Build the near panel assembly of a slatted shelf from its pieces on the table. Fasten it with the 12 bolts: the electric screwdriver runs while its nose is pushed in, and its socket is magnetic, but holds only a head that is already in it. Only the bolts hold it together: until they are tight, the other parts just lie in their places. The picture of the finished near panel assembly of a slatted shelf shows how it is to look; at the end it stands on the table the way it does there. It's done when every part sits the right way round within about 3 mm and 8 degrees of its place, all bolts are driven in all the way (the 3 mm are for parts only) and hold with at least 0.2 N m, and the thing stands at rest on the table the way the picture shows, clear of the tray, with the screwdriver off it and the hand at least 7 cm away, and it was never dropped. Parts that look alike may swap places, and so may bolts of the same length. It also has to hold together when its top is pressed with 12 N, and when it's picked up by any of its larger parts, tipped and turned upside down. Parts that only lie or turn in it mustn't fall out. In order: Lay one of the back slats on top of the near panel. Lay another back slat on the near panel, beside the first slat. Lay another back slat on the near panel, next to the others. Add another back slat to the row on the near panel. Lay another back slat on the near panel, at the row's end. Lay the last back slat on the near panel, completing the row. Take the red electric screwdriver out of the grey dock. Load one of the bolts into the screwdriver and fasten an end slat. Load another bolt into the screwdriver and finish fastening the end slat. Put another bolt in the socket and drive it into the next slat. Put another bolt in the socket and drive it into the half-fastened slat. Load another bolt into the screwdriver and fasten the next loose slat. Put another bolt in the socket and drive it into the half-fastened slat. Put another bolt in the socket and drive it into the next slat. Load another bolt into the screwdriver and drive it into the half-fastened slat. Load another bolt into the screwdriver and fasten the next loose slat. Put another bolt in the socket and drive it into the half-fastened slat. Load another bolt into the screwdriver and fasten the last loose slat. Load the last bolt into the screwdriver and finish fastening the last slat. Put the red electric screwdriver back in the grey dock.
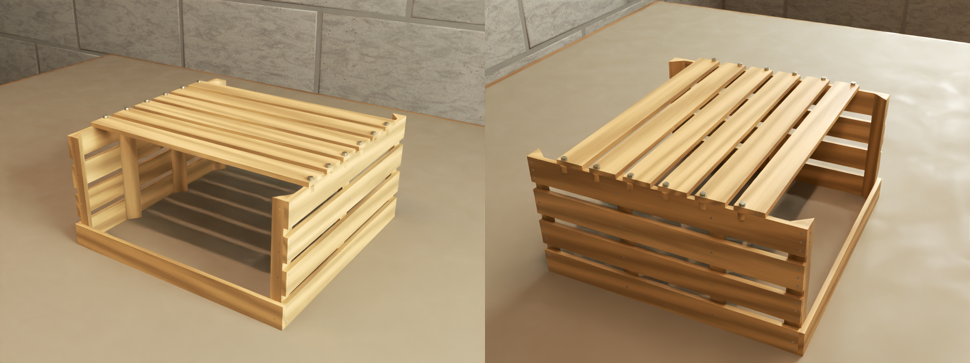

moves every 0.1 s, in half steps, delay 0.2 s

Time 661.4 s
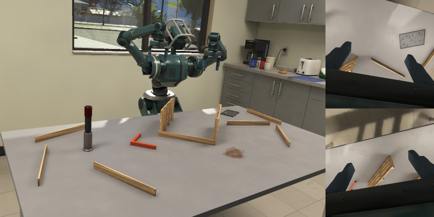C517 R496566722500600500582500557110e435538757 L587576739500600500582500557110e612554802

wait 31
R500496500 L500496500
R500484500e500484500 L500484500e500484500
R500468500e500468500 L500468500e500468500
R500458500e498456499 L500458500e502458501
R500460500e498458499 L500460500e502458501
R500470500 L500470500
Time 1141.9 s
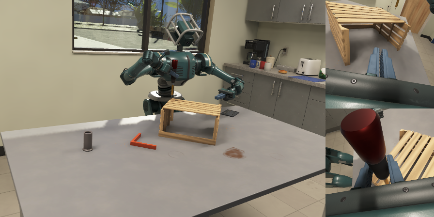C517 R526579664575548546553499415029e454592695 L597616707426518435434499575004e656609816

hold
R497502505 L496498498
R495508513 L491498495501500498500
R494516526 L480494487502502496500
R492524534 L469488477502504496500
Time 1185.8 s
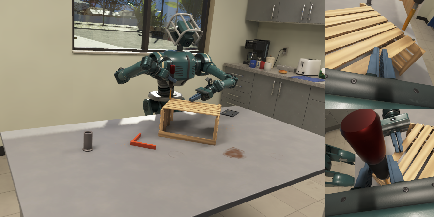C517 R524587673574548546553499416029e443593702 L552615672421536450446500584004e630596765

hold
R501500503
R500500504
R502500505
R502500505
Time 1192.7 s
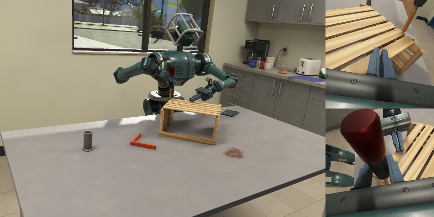C517 R524589674575548546553498415029e441593704 L552615672421536450446500584004e630596765

hold
hold
R501510498
hold
hold
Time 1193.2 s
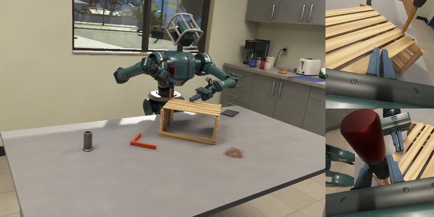C517 R524589674575548546554498416029e441593703 L552615672421536450446500584004e630596765

R501500498500500500500 L501502498500500500500
hold
hold
hold
hold
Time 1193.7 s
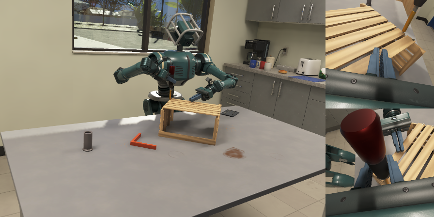C517 R523589674575547546554498416029e442593703 L552615672421536450446500584004e630597766

hold
hold
hold
hold
hold
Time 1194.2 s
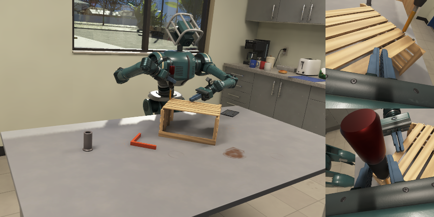C517 R524589674575547546554498416029e442593703 L552615672421536450446500584004e630597766

hold
hold
R503504499
hold
hold
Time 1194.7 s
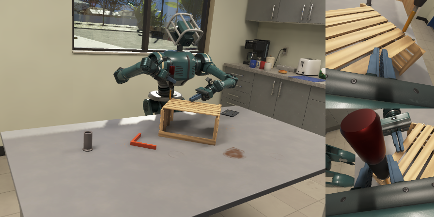C517 R524589674575548546553498416029e442593703 L552615672421536450446500584004e630597766

R502506501
hold
R501506498
R503506499502500501500
hold
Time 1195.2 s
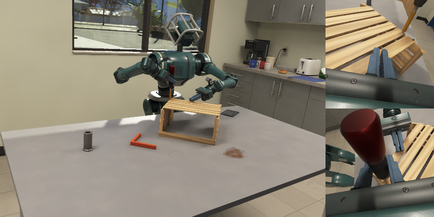C517 R524589674575548546553498416029e441593703 L552615672421536450446500584004e630597766

hold
hold
hold
hold
hold
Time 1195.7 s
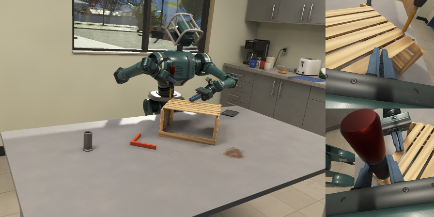C517 R524589674575548546553499415029e442593703 L552615672421536450446500584004e630597766

hold
R503508499
hold
hold
R502506501
hold
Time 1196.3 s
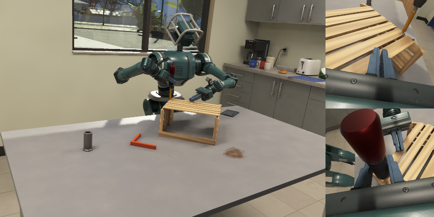C517 R524589674575548546553499415029e442593703 L552615672421536450446500584004e630597766

R503506499
hold
R503508499
hold
R500506500
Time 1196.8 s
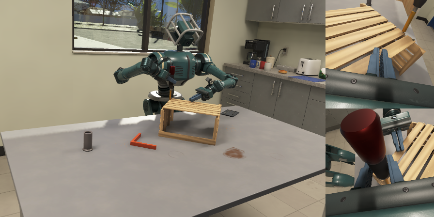C517 R524589674574548546553499415029e442593703 L552615672421536450446500584004e630597766

hold
hold
R501508498
hold
hold
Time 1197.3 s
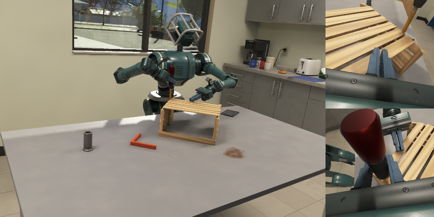C517 R524589674575548546553498415029e442593703 L552615672421536450446500584004e630597766

hold
R500508500
hold
hold
hold
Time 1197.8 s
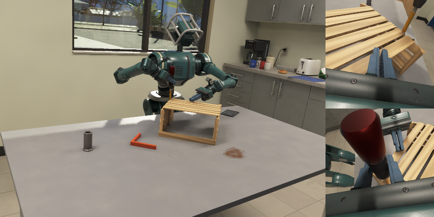C517 R524589674575547546553498415029e441593704 L552615672421536450446500584004e630597766

hold
R501508498
R500508500
R500508500
hold
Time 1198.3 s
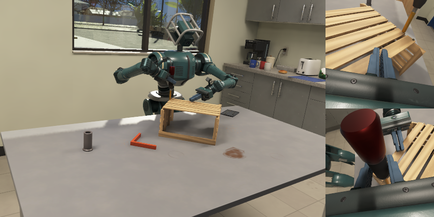C517 R524590674575547546553499415029e441593704 L552615672421536450446500584004e630597766

R503508499
R502510501
hold
hold
R501500498
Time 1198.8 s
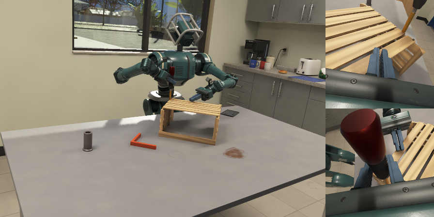C517 R524590674575548546553498415029e441593704 L552615672421536450446500584004e630597766

hold
hold
R500504500 L500500500
hold
R500504500500500500500
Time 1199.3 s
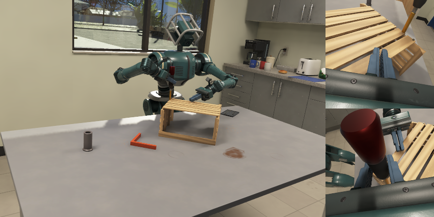C517 R524589674575548546553499415029e441593703 L552615672421536450446500584004e630597766

hold
R502504501
hold
hold
R502506501
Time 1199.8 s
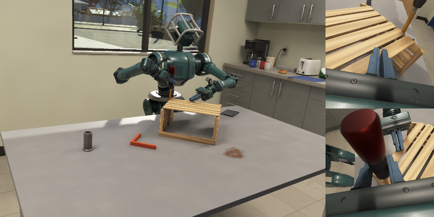C517 R524589674575548546553498415029e441593704 L552615672421536450446500584004e630596766

hold
R500506500
hold
hold
hold
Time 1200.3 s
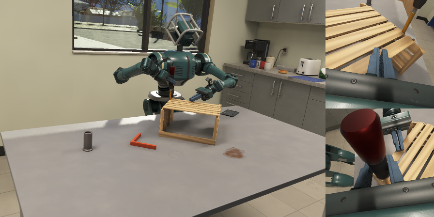C517 R524590674575548546553498415029e441593704 L552615672421536450446500584004e630596766

R500506500
hold
hold
hold
R502506501 L500498500
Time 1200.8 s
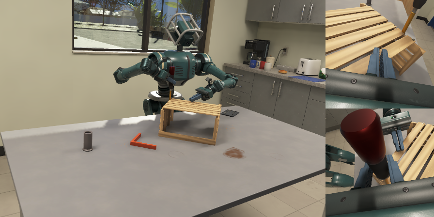C517 R524590674575547546553498415029e441593704 L552615672421536450446500584004e630596766

L498496499
hold
R500506500 L501502498
L501506498
R500508500 L500506500
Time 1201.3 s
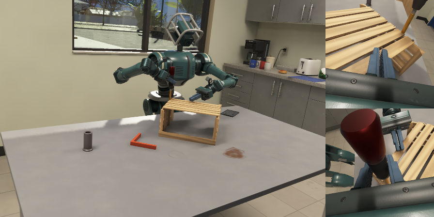C517 R524590674575548546553498415029e441593704 L552614672421536450446500584004e630596765

hold
L500504500
R502506501 L500506500
hold
hold
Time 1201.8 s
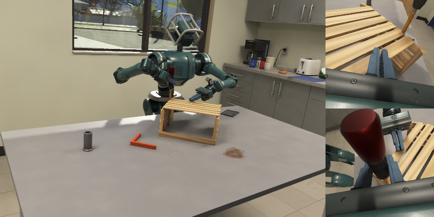C517 R524590674575547546553498416029e441593704 L552615672421536450446500584004e630597766

R502508501
hold
hold
hold
hold
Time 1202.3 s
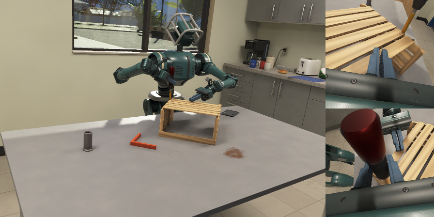C517 R524590674575548546553498415029e441593704 L552615672421536450446500584004e630597766

hold
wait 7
R502504501
hold
R502500501502496501500 L501508498
R502498501502492501500
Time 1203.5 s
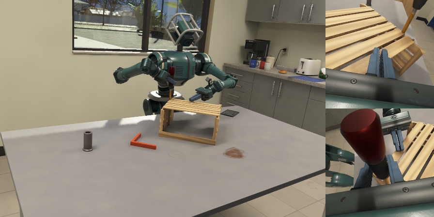C517 R524590674575548546553498415029e441593704 L552615672421536450446500584004e630597766

R502496501502490501500 L500508500
R499492502503492499500
R499484502501496498500
R499476502501498498500
R500478500
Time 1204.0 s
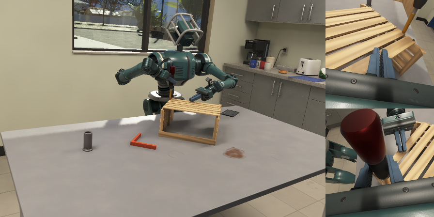C517 R524588674571548551559499419029e445594701 L552615672421535450446500584004e630597766

R501484498
hold
hold
hold
hold
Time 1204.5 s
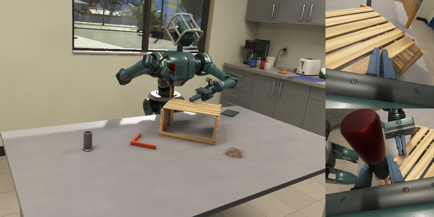C517 R524585674571548551559499419029e446594700 L552615672421535450446500584004e630597766

hold
hold
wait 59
R498496499 L500506500
R498492499 L500504500
R503488499497504501500 L502496501501502498500
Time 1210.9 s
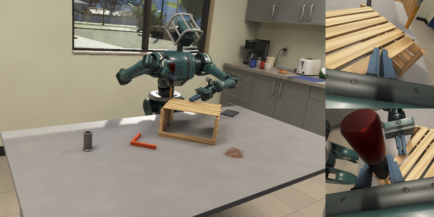C517 R524585674571548551559499419029e446594700 L552615672421535450446500584004e630597766

R510484503496512500500 L505486507502504496500
R520480506491522500500 L511476514504510493504
R533480510485532499500 L519476530506522488500
R546484515482538500500 L531480545506532483500
R554486521481538502500 L544486563507542477500
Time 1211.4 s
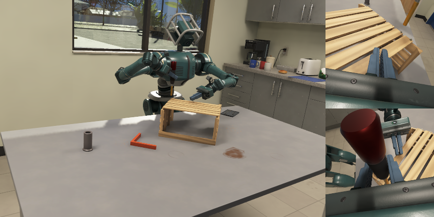C517 R527581675576550540549494413029e441590703 L554611674420540455451500587007e631593765

R562488527482534504500 L554494575507548472500
R570488529486530506500 L558504579507550472500
R580490532487526507500 L560510580505548473500
R587490536488522505500 L561512578502546474500
R591490537491520504500 L564516577500544473500
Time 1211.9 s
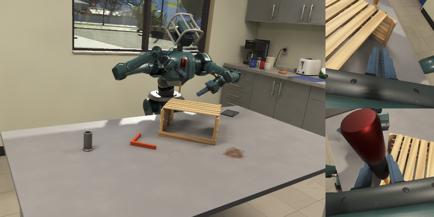C517 R543578682582558506521481404029e443588701 L567610692420560491489501599007e636585768

R595490535494520504500 L568520582498544474500
R596492536496518503500 L573524582495544475500
R594494541499516502500 L569522580494542477500e533480532
R591496542503514499500 L565522576494540477500
R589496541506510496500 L565524571491540478500
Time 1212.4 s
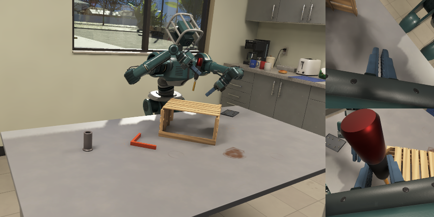C517 R568576691578561488504476403029e469588688 L585614713439577518529501596007e643581775

R586500537510506494500 L566528569490540479500
R583506535514502489500 L565532571489538481500
R576512532518502487500 L559534570487536482500
R565518531520504483500 L554536566486536484500
R550520525518504482500 L555536564486538484500
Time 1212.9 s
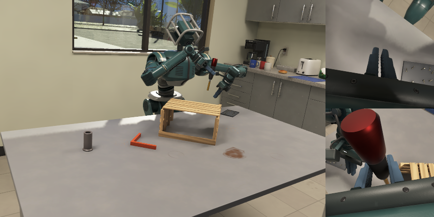C517 R589576701580558488497483401029e489588685 L600620730460588528558501581007e650579784

R532518516514504485500 L558538563486540484500e528500564
R516510508509502491500 L560542562480540486500
R504506505 L561546560478542486500
L558548559480544487500
L551542550479544489500
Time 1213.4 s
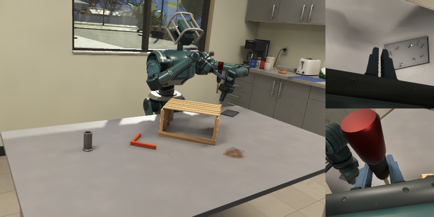C517 R601581707587549493493498400029e495596687 L617632749485597522585501553007e660581807

L545538543477540493500
L539536538479536494500
L530530529484530496500
L520520517490520497500
L512510508
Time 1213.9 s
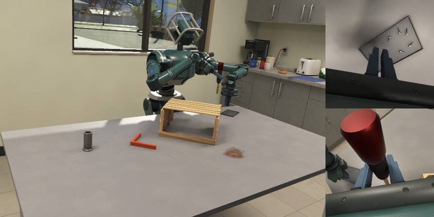C517 R601582707587549493493498400029e495596687 L629643761499600505598500518007e662583828

L503504504498502499500
hold
hold
hold
hold
